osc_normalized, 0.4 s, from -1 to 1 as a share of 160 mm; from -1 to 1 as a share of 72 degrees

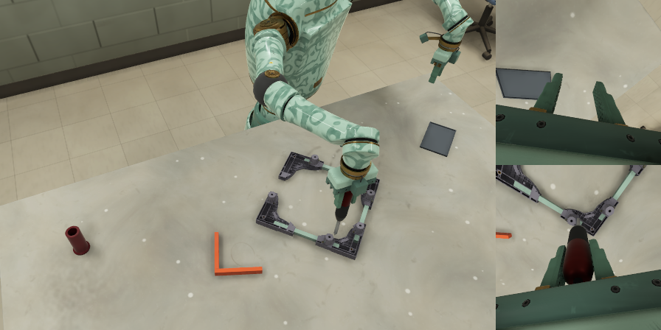R 566 -545 214, 1 0 -100, 51 86 0, 32. L 522 199 151, 0 -1 -100, 0 100 -1, 46. Base. Camera 774 -1204 1086, -41 51 -75, 78 63 0

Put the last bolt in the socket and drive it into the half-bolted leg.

[0.009, -0.008, -0.052, 0.000, 0.000, 0.000, 1.00, 0.000, 0.000, 0.000, 0.000, 0.000, 0.000, 0.17, 0.000, 0.000, 0.000]
